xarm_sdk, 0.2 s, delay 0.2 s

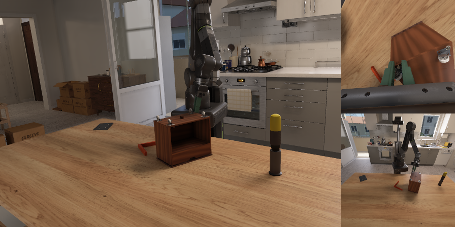R 367 118 197, 17 -17 -97, 81 59 4, 14. Base. Camera 1608 633 503, -86 -45 -23, -45 89 -7
arm.set_servo_cartesian([367.0, 118.0, 197.4, 177.8, 13.4, 125.7])
arm.set_gripper_position(108)
base.move(0.0, 0.0, 0.0)

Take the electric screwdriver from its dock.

arm.set_servo_cartesian([366.0, 120.1, 199.4, 177.8, 13.4, 125.7])
arm.set_gripper_position(163)
base.move(0.0, 0.1, 0.0)
